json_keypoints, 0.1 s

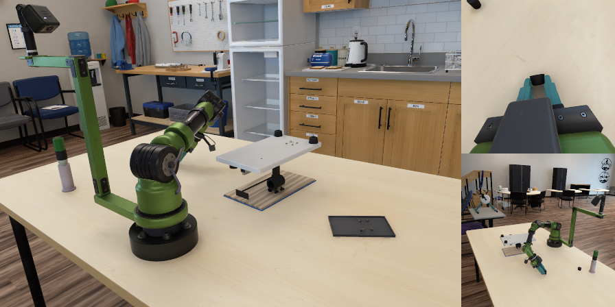R 392 401 782, -45 46 -77, 71 70 0, 27. Camera -481 -666 1258, 71 63 -32, 65 -76 -6
{"arm": {"points": [446.1, 345.9, 874.0, 375.4, 384.7, 782.1, 408.8, 417.5, 782.1]}}

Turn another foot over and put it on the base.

{"arm": {"points": [445.2, 342.3, 891.3, 375.8, 380.7, 798.7, 406.9, 410.6, 797.8]}}
